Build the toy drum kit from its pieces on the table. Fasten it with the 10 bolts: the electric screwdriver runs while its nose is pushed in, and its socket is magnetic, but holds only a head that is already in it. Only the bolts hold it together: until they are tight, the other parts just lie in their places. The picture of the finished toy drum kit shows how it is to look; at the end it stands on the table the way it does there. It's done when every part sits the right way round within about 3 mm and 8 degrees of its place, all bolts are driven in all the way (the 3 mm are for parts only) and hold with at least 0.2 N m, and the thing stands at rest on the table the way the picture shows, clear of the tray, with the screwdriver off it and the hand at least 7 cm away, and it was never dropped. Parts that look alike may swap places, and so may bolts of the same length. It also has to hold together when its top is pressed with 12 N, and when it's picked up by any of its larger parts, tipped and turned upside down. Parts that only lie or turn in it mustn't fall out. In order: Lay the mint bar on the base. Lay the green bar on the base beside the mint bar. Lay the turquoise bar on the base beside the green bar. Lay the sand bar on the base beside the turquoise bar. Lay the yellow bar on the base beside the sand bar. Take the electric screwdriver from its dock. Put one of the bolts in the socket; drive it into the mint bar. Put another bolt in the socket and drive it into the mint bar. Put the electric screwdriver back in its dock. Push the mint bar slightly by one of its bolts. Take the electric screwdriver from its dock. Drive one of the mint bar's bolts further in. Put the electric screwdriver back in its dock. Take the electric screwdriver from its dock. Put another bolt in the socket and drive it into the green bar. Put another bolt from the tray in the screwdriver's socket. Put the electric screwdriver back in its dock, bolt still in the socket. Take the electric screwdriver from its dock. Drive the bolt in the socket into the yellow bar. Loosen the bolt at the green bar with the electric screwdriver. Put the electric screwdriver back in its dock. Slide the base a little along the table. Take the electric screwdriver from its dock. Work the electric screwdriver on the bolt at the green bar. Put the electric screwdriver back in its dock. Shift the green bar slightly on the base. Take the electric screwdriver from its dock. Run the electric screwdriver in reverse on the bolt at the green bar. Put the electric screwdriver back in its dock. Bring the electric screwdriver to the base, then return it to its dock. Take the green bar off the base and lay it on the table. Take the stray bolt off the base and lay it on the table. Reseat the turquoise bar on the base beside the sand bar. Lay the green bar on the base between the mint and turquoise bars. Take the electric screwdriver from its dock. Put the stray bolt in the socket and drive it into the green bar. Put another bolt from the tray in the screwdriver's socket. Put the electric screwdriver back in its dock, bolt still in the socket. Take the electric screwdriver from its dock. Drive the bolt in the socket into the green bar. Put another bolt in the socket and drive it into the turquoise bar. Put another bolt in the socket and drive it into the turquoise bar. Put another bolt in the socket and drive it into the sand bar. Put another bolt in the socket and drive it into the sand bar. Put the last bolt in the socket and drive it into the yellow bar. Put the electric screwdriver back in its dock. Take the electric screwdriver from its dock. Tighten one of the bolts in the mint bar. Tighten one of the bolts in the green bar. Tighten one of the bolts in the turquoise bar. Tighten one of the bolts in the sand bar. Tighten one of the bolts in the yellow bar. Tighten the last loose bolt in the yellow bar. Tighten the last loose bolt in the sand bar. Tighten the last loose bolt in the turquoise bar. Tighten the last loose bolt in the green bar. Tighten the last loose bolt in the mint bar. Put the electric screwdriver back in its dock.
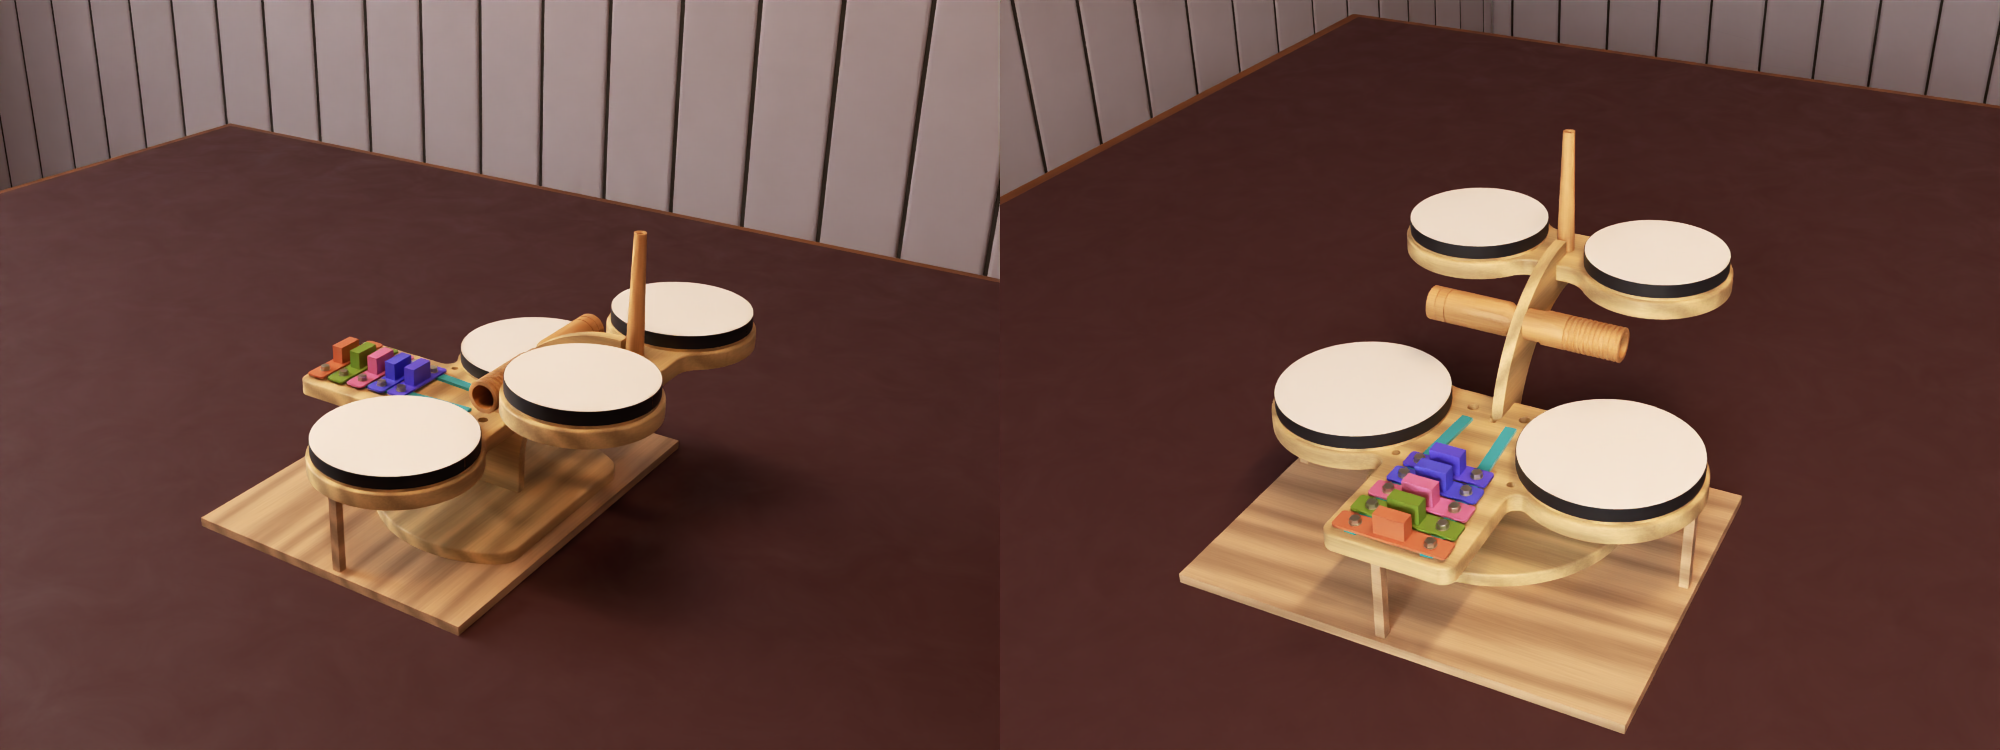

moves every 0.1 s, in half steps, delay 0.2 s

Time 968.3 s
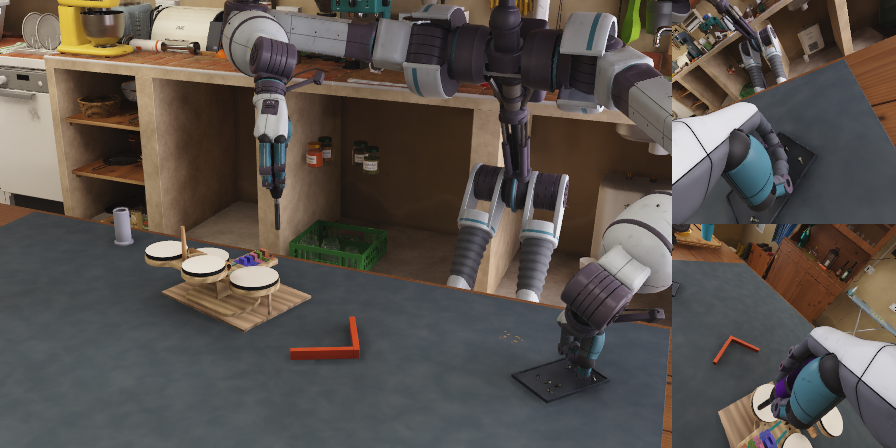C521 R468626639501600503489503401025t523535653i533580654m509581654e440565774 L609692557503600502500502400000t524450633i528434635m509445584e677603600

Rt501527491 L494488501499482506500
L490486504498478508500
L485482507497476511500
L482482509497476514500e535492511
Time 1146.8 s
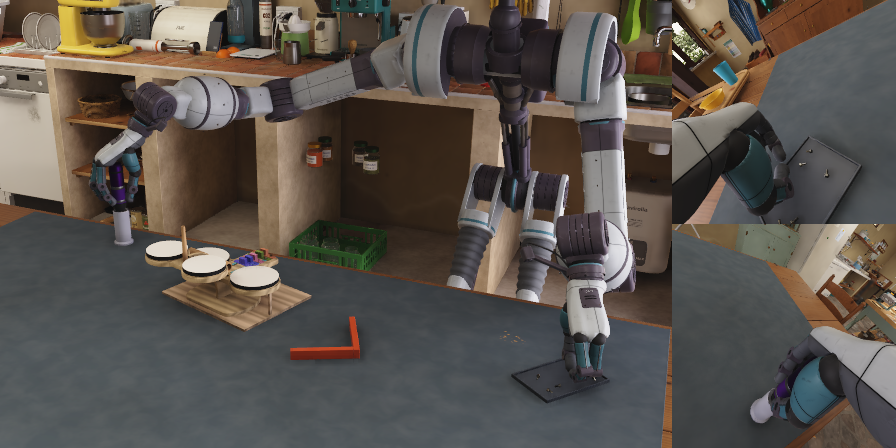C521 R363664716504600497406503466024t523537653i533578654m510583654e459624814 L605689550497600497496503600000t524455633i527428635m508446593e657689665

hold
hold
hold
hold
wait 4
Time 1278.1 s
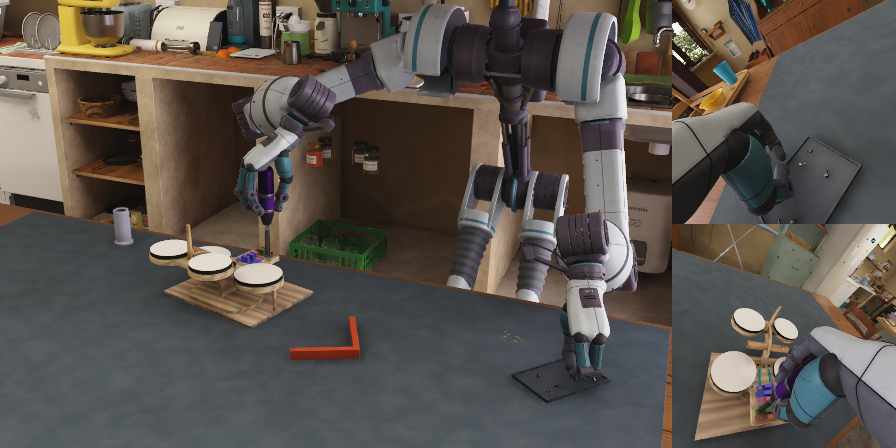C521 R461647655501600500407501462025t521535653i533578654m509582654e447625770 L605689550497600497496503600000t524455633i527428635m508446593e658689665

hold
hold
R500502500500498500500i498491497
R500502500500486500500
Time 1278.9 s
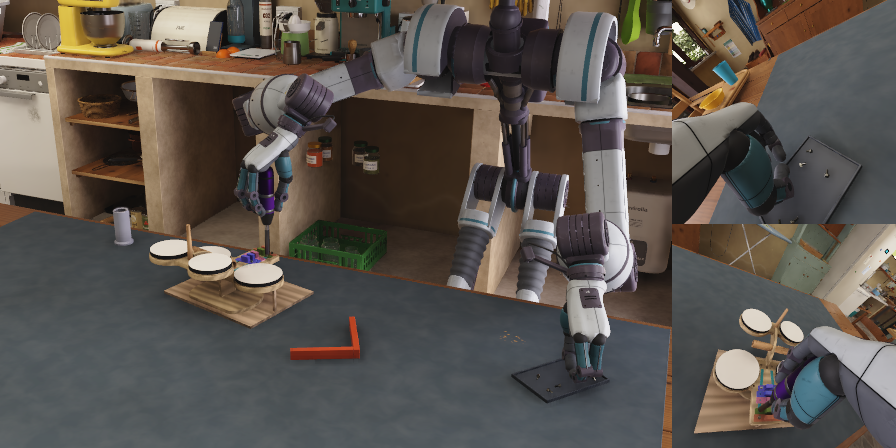C521 R461647655500600500417501445025t521535653i534578654m509581654e446621775 L605689550497600497496503600000t524455633i527428635m508446593e658689665

R499500503499462498500i498490497
R499500503499462498500t502524493
R498500501499464498500
R499500498499464498500
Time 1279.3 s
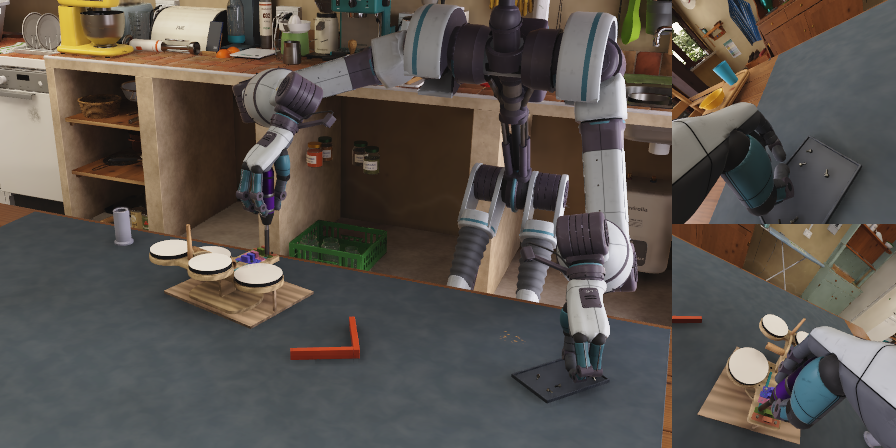C521 R461647656501600501435501424025t521535653i533578654m509581653e445615784 L605689550496600497496503600000t524455633i527428635m508446593e658689665

R500500500499462498500t501524493
R501500502499462498500
R501500502499462498500
R501500502499462498500
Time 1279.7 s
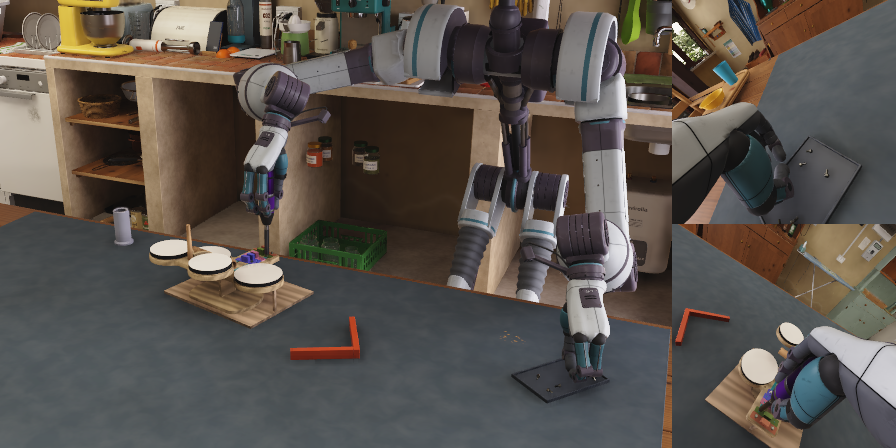C521 R461647655501600501454501411025t521535653i533578654m509581653e445609790 L605689550497600497496503600000t524455633i527428635m508446593e658689665

R499500503499462498500
R497500502499464498500i499491497
R497500502500464500500
R498498501500462500500
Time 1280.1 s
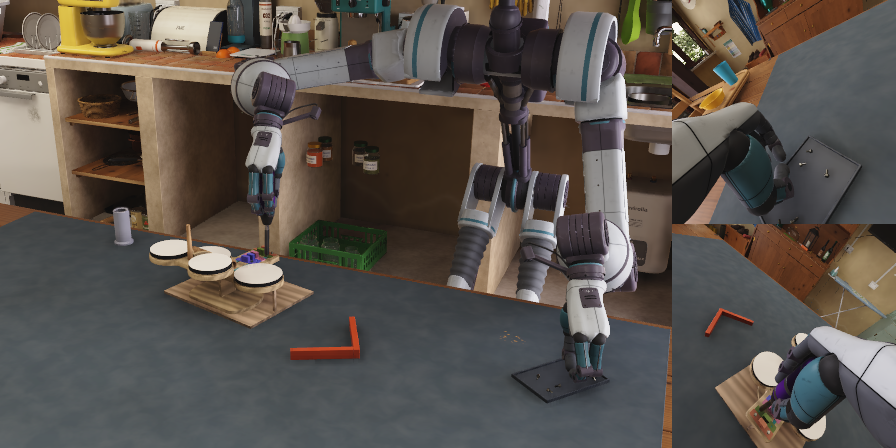C521 R462647656501600501480501402025t521535653i534578654m509581653e445604794 L605689550497600497496503600000t524455633i527428635m508446593e658689665

R497500499499462498500
R499498498499464498500
R500498500500464500500
R500500500500462500500
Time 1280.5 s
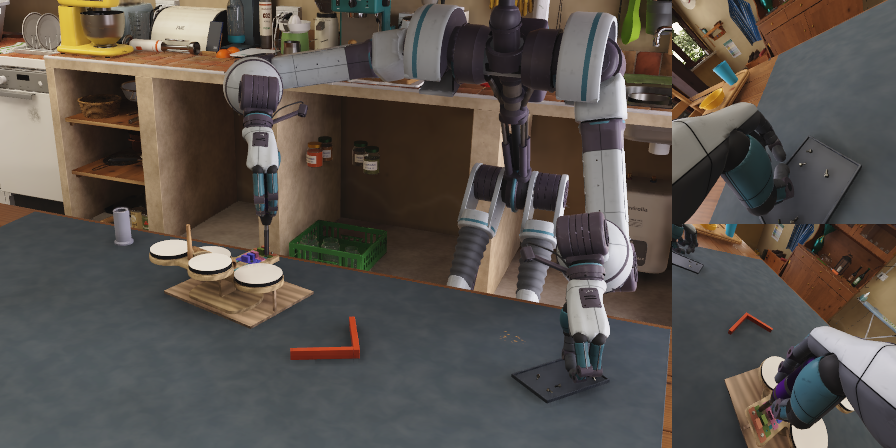C521 R461647656500600501506501400025t521535653i534578654m509581654e445603794 L605689550497600497496503600000t524455633i527428635m508446593e658689665

R500498500502462499500
R498500501501464497500
R498500501499464498500
R499502503500464500500t502523493
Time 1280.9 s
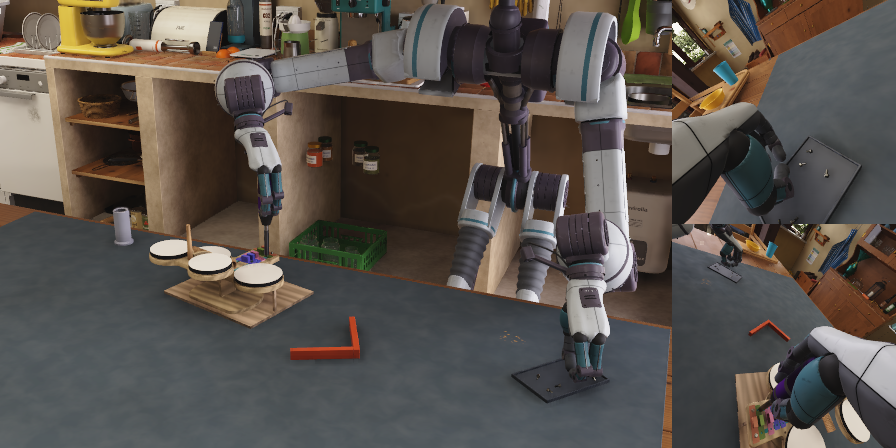C521 R461648656500600501533501406025t521535653i534578654m509581654e445606791 L605689550497600497496503600000t524455633i527428635m508446593e658689665

R500502500500464500500
R500500500502462499500
R500500500502462499500
R500500500502464499500t501524492
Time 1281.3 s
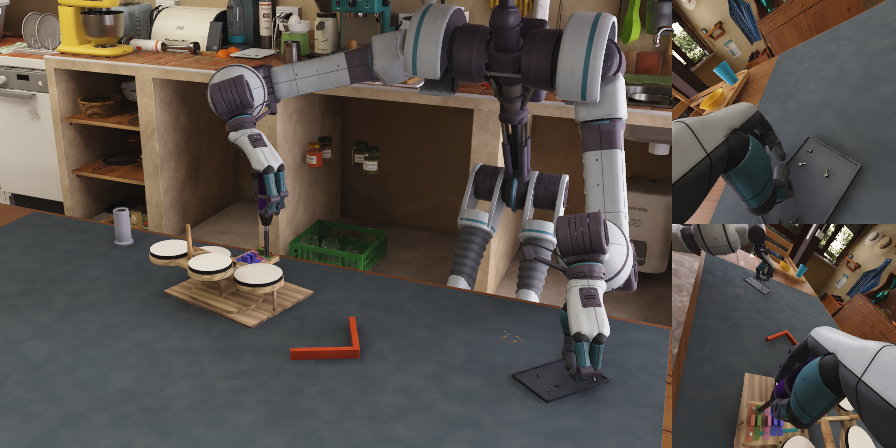C521 R461648656500600500557500418025t522535653i534578654m509581653e445611786 L605689550497600497496503600000t524455633i527428635m508446593e658689665

R500500500500464500500i498490497
R500500500501464502500
R498500501503464501500t501525492
R500500500502476499500i498489497
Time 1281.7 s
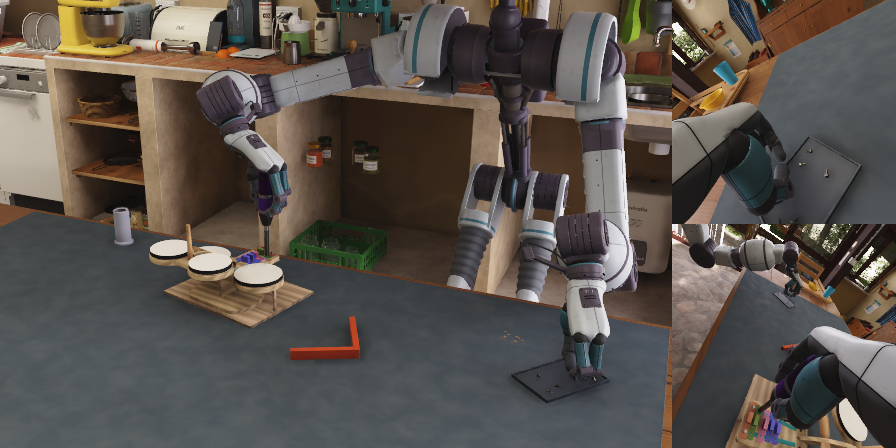C521 R461648656500600500577500436024t522535653i534578654m509581654e445616779 L605689550497600497496503600000t524455633i527428635m508446593e658689665

Rt501526492m499486495
hold
Rt501525492
hold
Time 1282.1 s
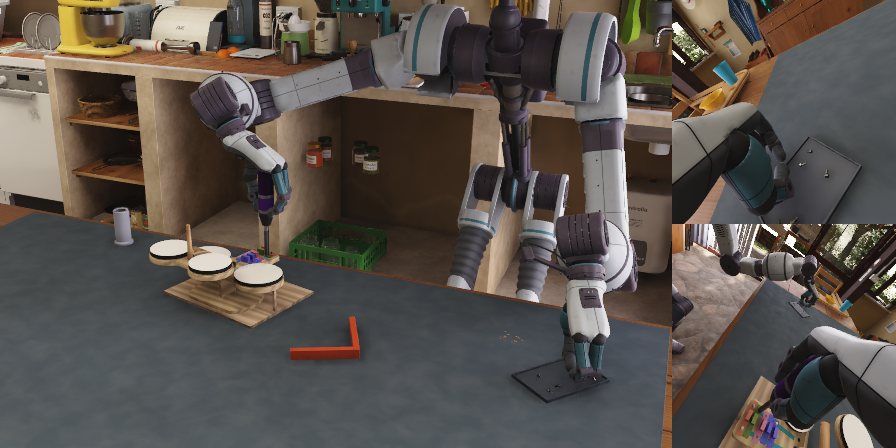C521 R461648656500600500583500444024t522535653i534578654m509581654e445618775 L605689550497600497496503600000t524455633i527428635m508446593e658689665

Rt501524493i498490497m500487495
Re525576475
hold
R500504500
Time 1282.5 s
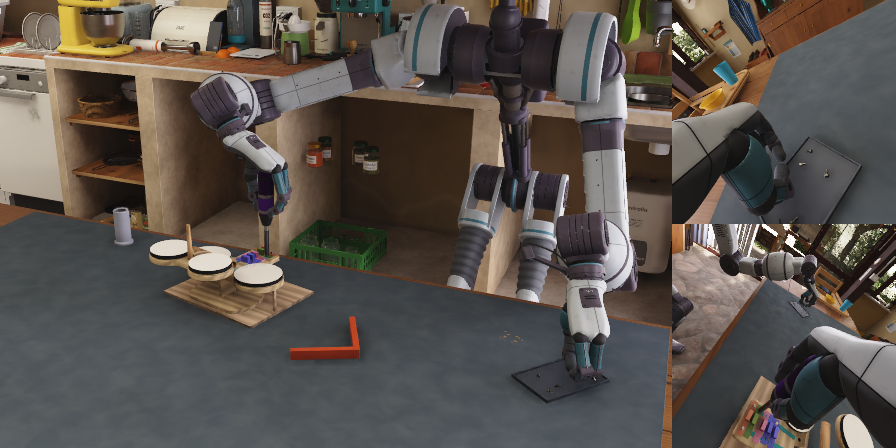C521 R461648656501600500583500445025t522535653i534578654m509582654e446623773 L605689550497600497496503600000t524455633i527428635m508446593e658689665

Rt501523493
Ri498491497
hold
hold
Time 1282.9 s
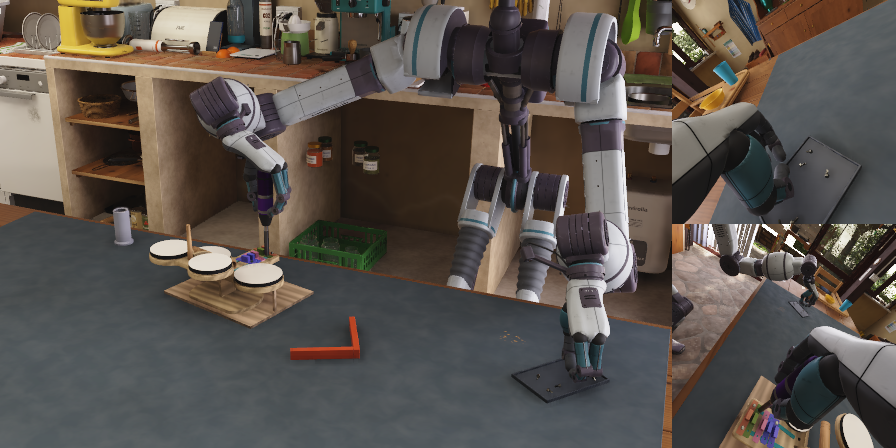C521 R461648656500600501583500444025t521535653i533578654m509582654e448627772 L605689550497600497496503600000t524455633i527428635m508446593e658689665

Rm500488495
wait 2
Rm499487495
R500500500500506500500
R500500500500512500500t502524493
R501500502500514500500
R500500500500512500500
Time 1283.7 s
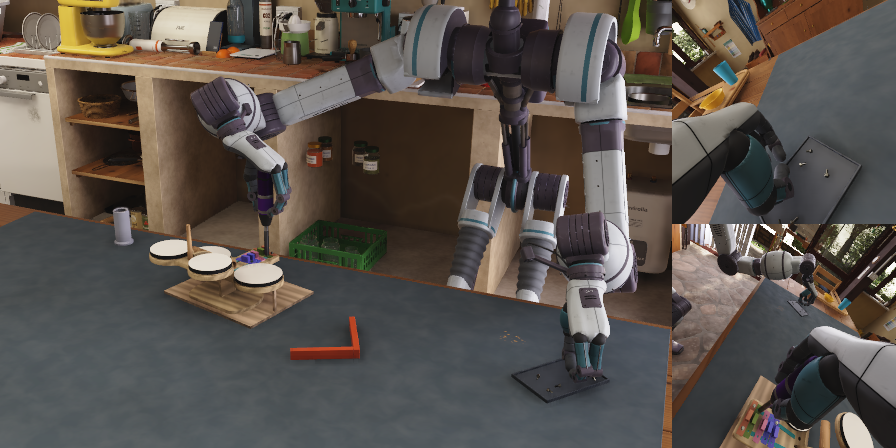C521 R461648656500600501581500441025t521535653i533578654m508582654e448627773 L605689550497600497496503600000t524455633i527428635m508446593e658689665

R500498500500498500500
R500498500500488500500
R500496500500496500500
R500494500500510500500
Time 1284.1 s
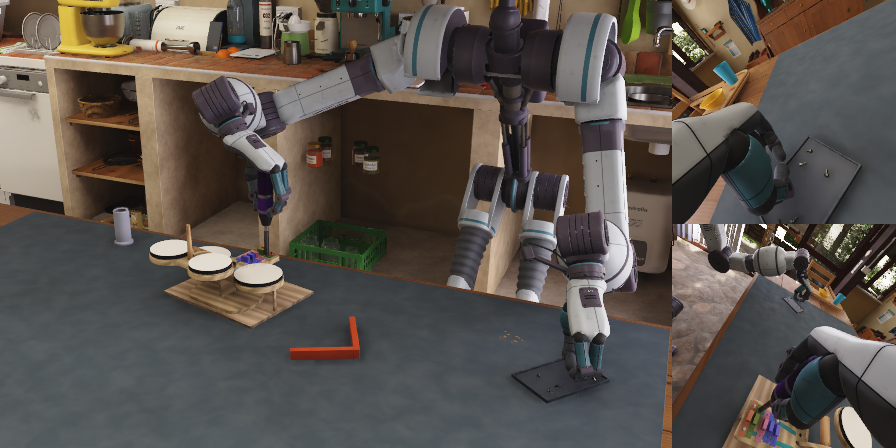C521 R461648657500600501581500441025t521535653i533578654m508582654e448627773 L605689550497600497496503600000t524455633i527428635m508446593e658689665

R500494500500504500500
R501492502500490500500
R502492499500494500500
R501492497500506500500
